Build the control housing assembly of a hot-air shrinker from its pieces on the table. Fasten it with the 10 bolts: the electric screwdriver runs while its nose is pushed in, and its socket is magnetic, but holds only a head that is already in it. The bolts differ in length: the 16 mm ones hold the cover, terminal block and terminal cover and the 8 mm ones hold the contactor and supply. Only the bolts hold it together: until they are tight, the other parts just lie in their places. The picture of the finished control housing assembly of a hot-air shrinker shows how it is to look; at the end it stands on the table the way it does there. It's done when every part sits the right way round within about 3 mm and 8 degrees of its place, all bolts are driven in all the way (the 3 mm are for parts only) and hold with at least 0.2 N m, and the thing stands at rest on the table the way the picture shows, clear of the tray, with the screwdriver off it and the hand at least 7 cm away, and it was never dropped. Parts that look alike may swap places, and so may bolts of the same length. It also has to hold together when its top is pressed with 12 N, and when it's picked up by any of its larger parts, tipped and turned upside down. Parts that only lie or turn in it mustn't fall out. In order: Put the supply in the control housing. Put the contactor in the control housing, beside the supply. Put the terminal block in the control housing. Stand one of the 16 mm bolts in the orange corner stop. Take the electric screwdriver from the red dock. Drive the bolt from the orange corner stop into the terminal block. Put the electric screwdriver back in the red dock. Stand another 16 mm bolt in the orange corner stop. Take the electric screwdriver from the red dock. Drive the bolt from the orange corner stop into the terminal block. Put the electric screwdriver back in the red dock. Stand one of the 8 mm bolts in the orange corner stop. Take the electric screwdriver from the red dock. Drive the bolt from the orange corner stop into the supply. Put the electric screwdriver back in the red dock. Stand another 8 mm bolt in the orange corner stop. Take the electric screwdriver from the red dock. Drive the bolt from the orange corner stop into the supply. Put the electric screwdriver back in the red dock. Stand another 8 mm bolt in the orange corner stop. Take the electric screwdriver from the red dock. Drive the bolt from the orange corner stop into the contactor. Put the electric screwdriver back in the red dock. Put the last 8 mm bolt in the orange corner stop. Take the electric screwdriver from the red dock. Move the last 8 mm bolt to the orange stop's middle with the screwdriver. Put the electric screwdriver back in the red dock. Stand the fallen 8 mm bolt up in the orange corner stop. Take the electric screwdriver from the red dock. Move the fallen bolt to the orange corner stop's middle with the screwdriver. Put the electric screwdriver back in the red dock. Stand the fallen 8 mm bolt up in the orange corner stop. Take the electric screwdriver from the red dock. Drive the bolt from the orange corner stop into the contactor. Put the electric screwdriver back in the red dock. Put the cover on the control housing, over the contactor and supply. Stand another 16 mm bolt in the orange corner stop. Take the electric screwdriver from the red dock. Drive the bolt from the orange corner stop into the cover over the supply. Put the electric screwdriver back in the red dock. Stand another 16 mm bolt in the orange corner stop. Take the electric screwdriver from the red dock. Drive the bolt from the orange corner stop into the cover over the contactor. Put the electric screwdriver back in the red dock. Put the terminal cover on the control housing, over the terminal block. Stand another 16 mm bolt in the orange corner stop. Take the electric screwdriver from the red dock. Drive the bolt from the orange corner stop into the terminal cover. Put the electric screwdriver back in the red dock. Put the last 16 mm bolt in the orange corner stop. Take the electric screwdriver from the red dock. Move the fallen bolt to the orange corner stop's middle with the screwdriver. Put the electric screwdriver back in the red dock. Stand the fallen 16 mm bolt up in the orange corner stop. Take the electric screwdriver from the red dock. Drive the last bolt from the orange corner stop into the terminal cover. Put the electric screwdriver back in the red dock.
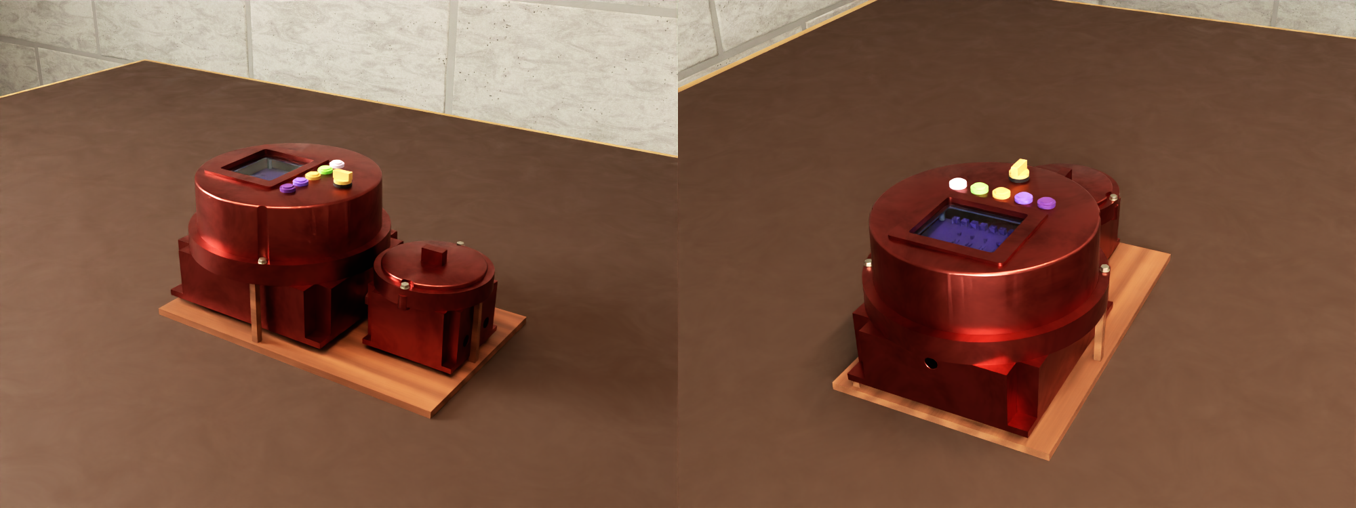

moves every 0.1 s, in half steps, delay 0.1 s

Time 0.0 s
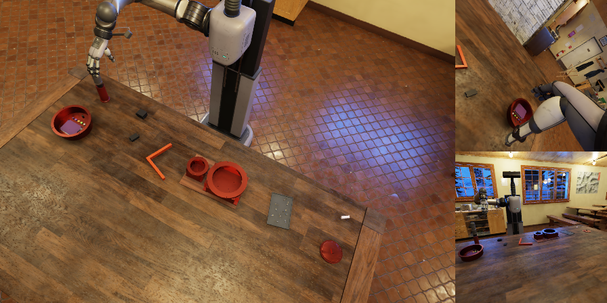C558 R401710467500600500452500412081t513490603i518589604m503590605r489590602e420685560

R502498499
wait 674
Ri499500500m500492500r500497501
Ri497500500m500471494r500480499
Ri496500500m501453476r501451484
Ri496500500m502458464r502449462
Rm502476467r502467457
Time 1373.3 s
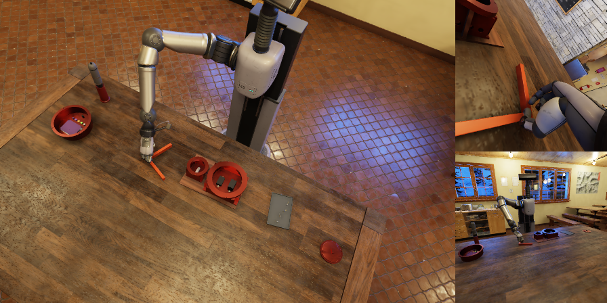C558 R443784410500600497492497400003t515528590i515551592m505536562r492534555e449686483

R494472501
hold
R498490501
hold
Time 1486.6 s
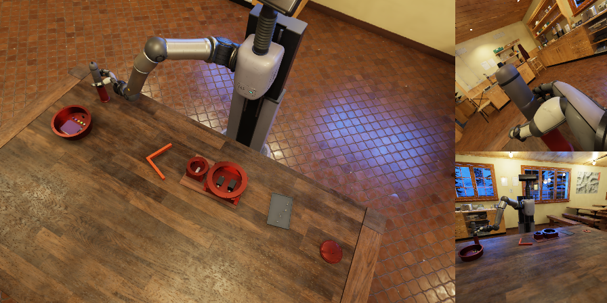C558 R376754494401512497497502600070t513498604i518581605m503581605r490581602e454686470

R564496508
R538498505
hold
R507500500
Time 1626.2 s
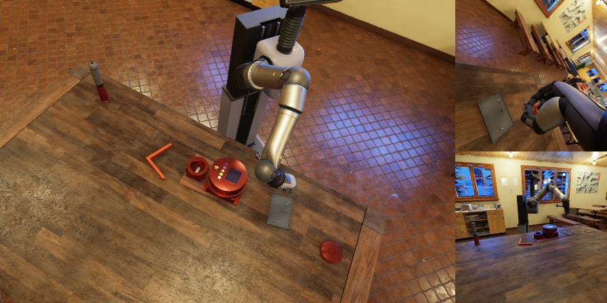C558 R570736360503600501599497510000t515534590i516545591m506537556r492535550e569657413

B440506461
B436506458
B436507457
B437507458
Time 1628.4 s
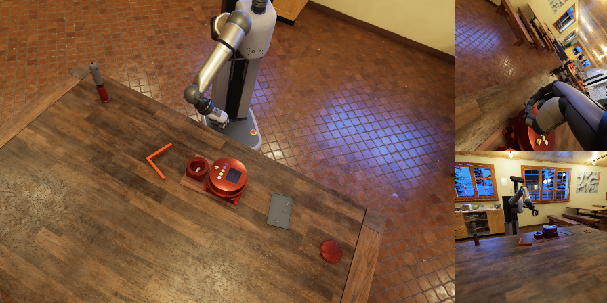C558 R515736423504600500598496482000t515534590i516545591m506537556r492535550e527657477

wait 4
Rt499502499
R496502500500502500500
R490506499500508500500
R476514496500516500500
R464520492500522500500
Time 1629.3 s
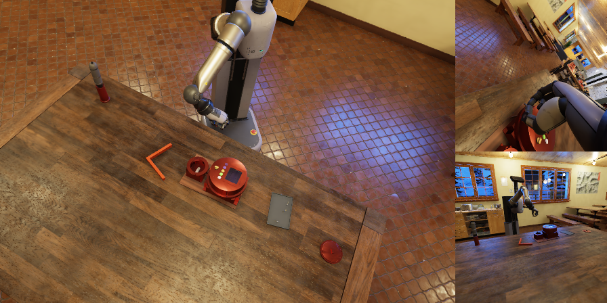C558 R514737423503600500598497481000t515534590i516545591m506537556r492535550e526657477

R451526490500530500500
R440530488498536501500
R433534487498540501500
R431534487500542500500
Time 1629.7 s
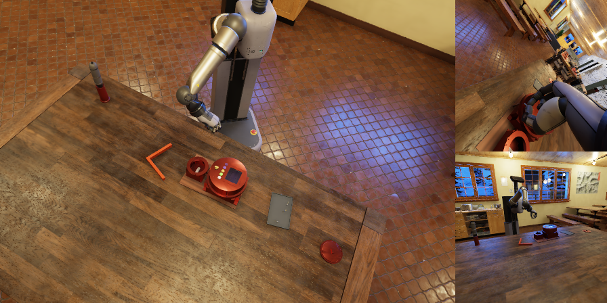C558 R506741421504600499593496464000t515534590i516545591m506537556r492535550e522659474

R428536486500542500500
R429540485500542500500
R431540484498542501500t501502499
R431540484498542501500
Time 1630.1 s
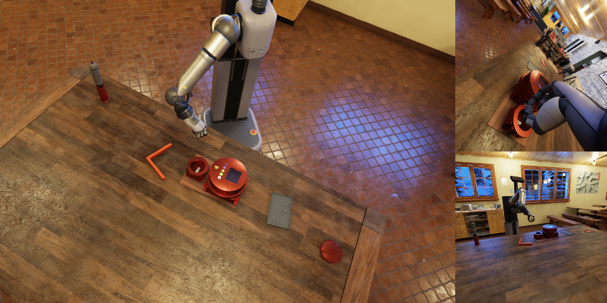C558 R493748418504600498581496441000t514534590i516545591m506537556r492535550e515663471

R430538482499542503500
R428538483501542502500
R428538483500542500500
R429538485498542501500
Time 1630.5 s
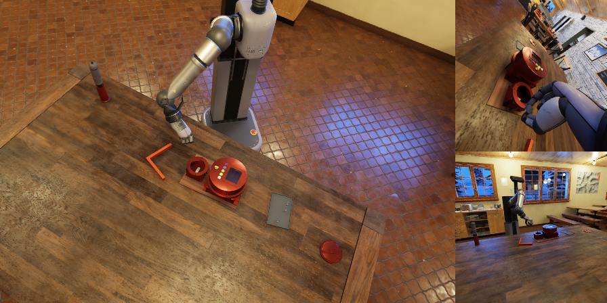C558 R480756415502600498563497422000t515534590i516545591m506537556r492535550e509669469

R431538487498542501500
R431538487498542501500
R428538486498542501500
R426540487500542500500
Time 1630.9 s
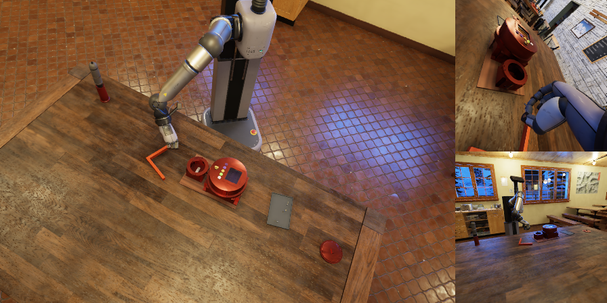C558 R467763413502600497541497409000t515534590i516545591m506537556r492535550e503675467

R426540487500542500500
R428540486498542501500
R432538486499540503500
R435536486499538503500
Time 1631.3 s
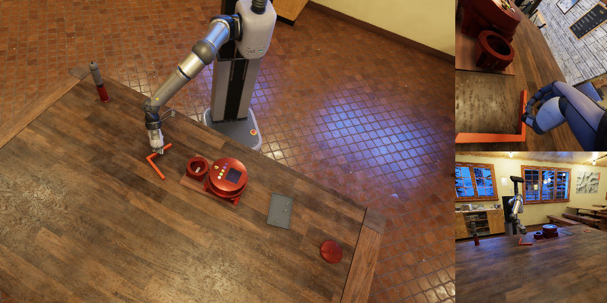C558 R454771410502600497516497401000t515534590i516545591m506537556r492535550e496683466

R445534487498532501500
R461534491498524501500
R478534495498514501500
R492534498
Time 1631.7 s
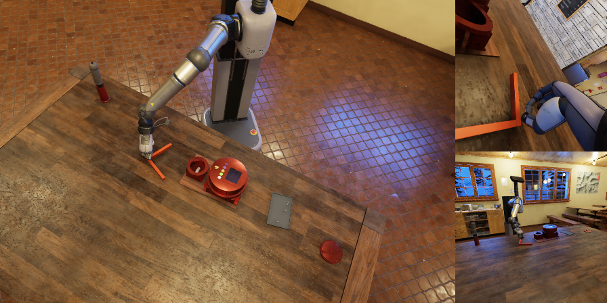C558 R443777408500600497495497400000t515534590i516545591m506537556r492535550e492691465

R498526501
R503514501500502500500
hold
hold
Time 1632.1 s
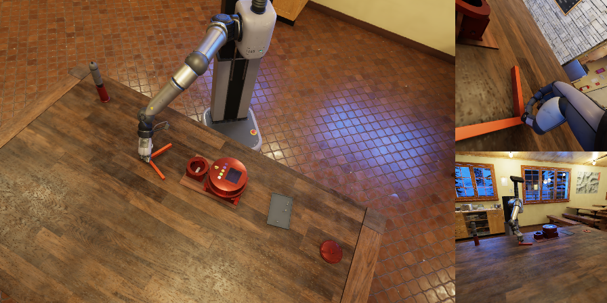C558 R442783407500600496492496400000t515534590i516545591m506537556r492535550e491695465

R502498503
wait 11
Rt500502499
hold
hold
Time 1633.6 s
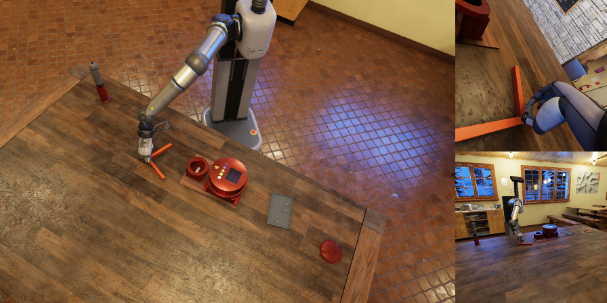C558 R442783408500600497492497400000t515534590i516545591m506537556r492535550e491695465

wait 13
R501500506
R501504509
R500506512
R500508512
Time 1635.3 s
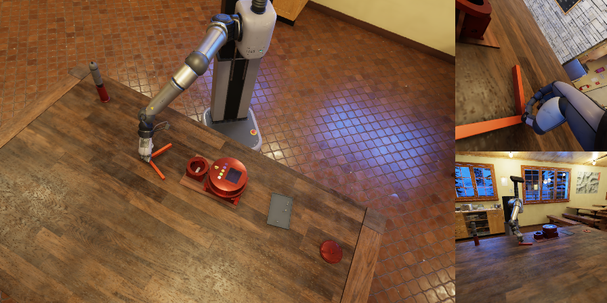C558 R442783408500600497492497400000t515534590i516545591m506537556r492535550e491695465

R500508512
R502508511
R501508506
R502508503
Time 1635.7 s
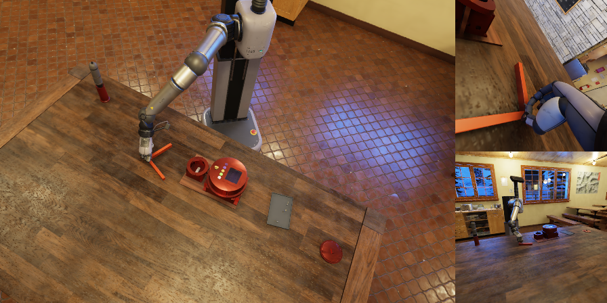C558 R442785410500600497492497400000t515534590i516545591m506537556r492535550e490695465

R501508502
R501506502
R501504502
R501502502
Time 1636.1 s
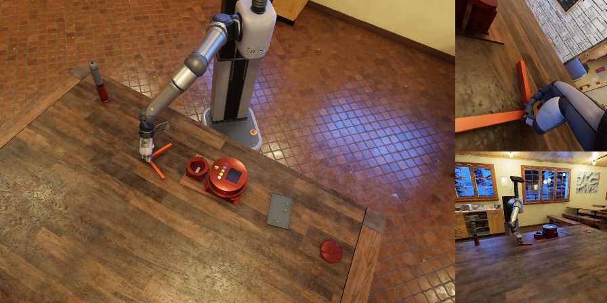C558 R442787410500600497492497400000t515534590i516545591m506537556r492535550e490697465

R501504502
hold
R501498502
hold
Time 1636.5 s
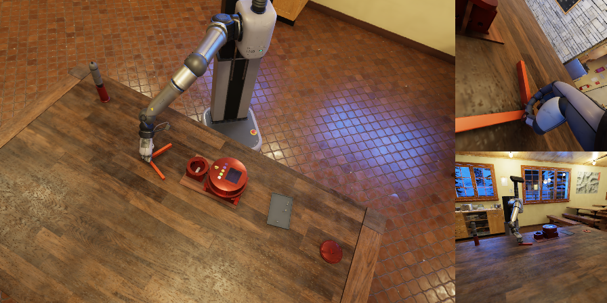C558 R442787410500600496491496400000t515535590i516545591m506537556r492535550e490697465

hold
hold
hold
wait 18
Rt500501500i500498500
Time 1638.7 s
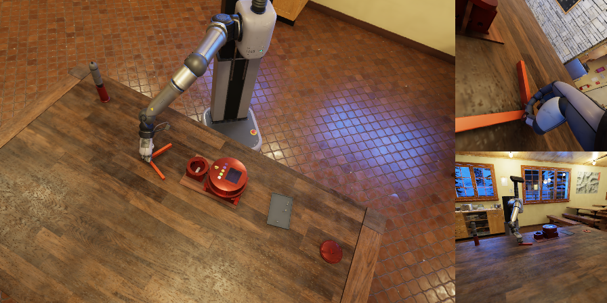C558 R442787410500600497492497400000t515535590i516545591m506537556r492535550e490697465

Ri500499500
Rt500499500i500501500
hold
hold
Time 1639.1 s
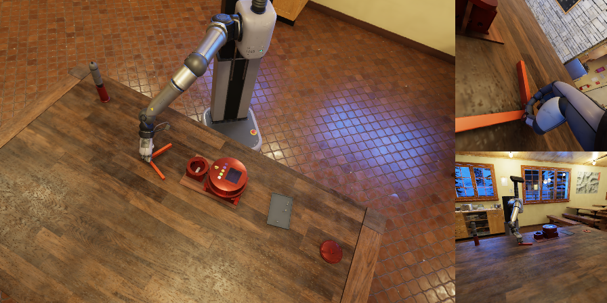C558 R442787410500600497492497400000t515534590i516546591m506537556r492535550e490697465

hold
hold
hold
Rt500499500i500501500
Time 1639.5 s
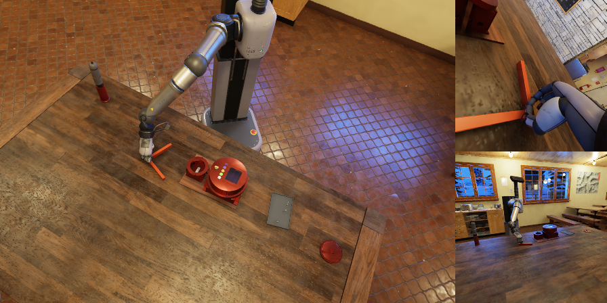C558 R442787410500600497492497400000t515534590i516546591m506537556r492535550e490697465

R504498502
hold
hold
R504498500
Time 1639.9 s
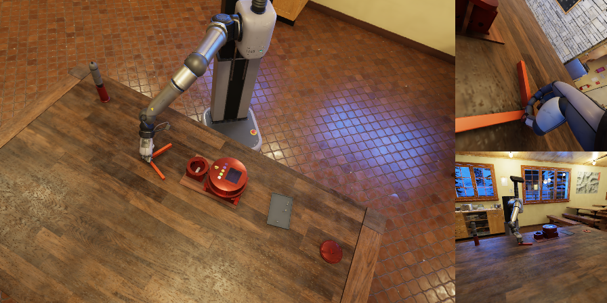C558 R442787410500600497492497400000t515533590i516547591m506537556r492535550e490697465

R504496500
R504496500
Rm500500501r500500501
R503498501m500499503r500499502
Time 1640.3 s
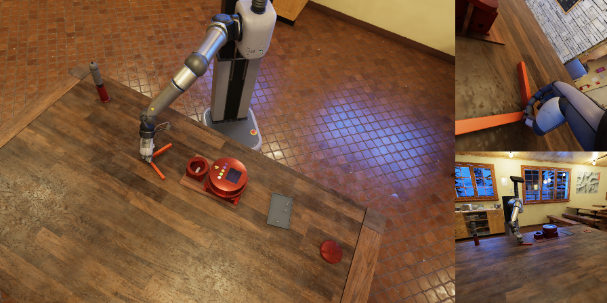C558 R443787410500600497492497400000t515533590i516547591m506537556r492535550e490697465

R504498500t500499501i500500501m500499504r500499504
Ri500501501m499499506r500499504
Ri500500501
Rt500503500i500496500
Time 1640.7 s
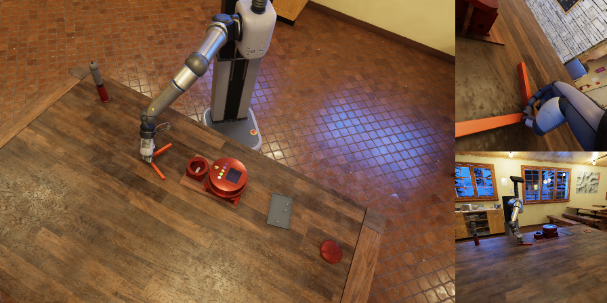C558 R443787410500600497491497400000t515532590i516547592m505536561r492534554e491697465

Rt500505500i500495500
Rt500501499i500499499
Rt500502499i500498499m500501498r500500499
Rm500500498r500500498
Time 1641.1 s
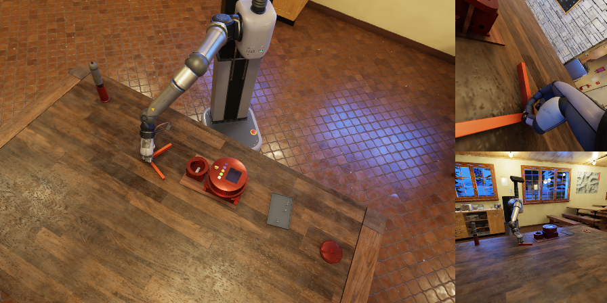C558 R443787410500600497492497400000t515534590i516545592m505536563r492534555e491696465

Rm500500497r500500497
Rt500502499
Rt500501499i500499499m500500499r500500499
Rt500498500i500502500m500500502r500500502
Rt500496500i500503500r500500503
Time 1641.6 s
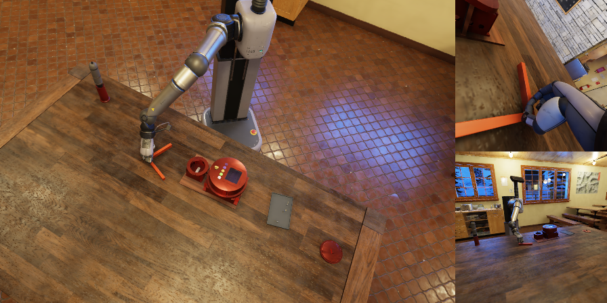C558 R443787410500600497492497400000t515535590i516544592m505536559r492534552e491697465

Ri500503500
Rm500500501
Rt500497500i499503500
hold
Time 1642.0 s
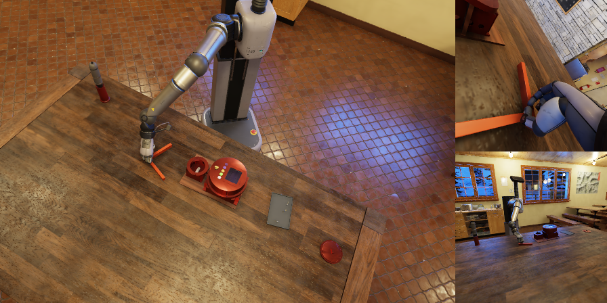C558 R443787410500600497492497400000t515531590i516547592m505536562r492534555e491697465

Rt500497500i499504500
hold
hold
R504490502
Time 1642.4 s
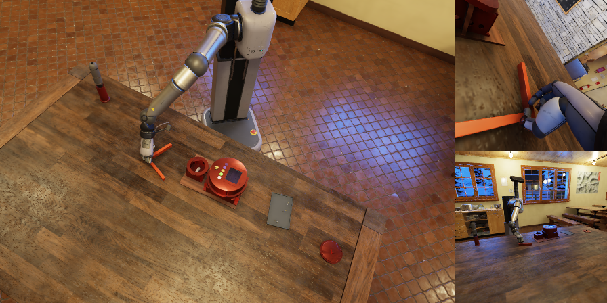C558 R443787410500600497492497400003t515528590i515551592m505536562r492534555e491697465

R504484502
R501476502
R497472502
R492472503
